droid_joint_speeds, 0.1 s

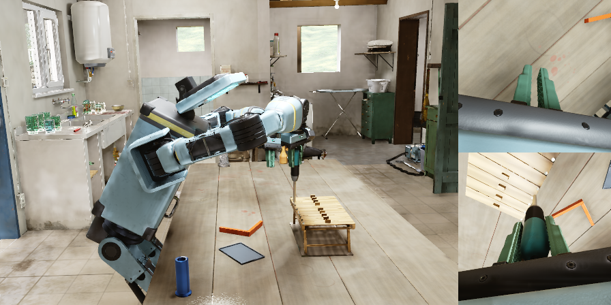R joints 140 30 -94 89 -67 88 109, 533 -108 1050, 0 18 -98, -76 -64 -12, 31. L joints 133 63 -98 112 -69 76 -3, 470 254 959, 0 -34 -94, -77 -60 22, 10. Torso joints 376. Base. Camera 319 -1681 1416, -2 98 -20, 100 1 -3

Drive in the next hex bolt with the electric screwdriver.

[0.12, -0.45, -0.14, -0.25, -0.07, 0.32, 0.16, 1.00, 0.00, 0.00, 0.00, 0.00, 0.00, 0.00, 0.00, 0.91, 0.000, 0.000, 0.000, 0.00]
